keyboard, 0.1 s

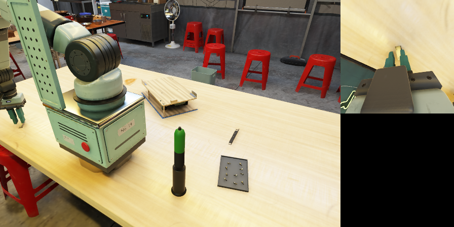R -690 553 874, 0 100 0, 96 0 27, 18. Camera 579, 0 51 86, 100 1 0

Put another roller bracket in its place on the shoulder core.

> d2 f2 w1
